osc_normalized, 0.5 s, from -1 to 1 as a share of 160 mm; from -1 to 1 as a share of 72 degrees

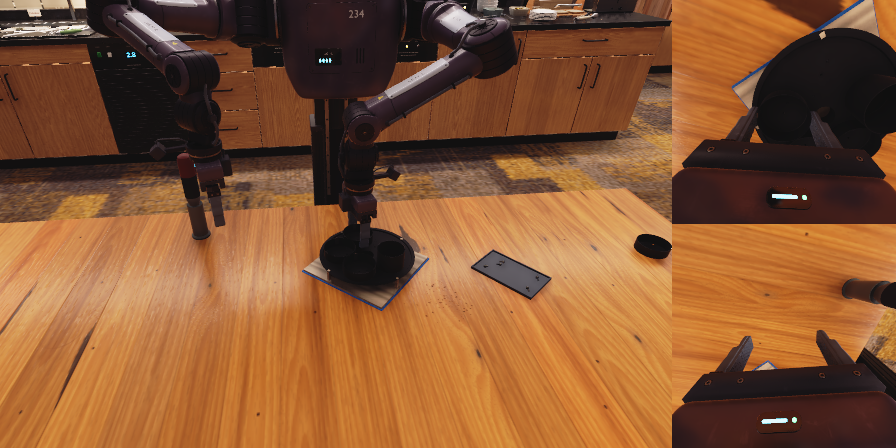R 428 -302 931, 0 0 -100, -96 -27 0, 92. L 378 13 810, 0 0 -100, 98 22 0, 72. Base. Camera 1248 -107 1420, -83 6 -55, 8 100 -1

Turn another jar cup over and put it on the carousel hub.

[0.002, 0.000, -0.001, 0.000, 0.000, 0.000, -0.68, 0.000, 0.002, 0.014, 0.001, -0.002, -0.001, -0.59, 0.000, 0.000, 0.000]
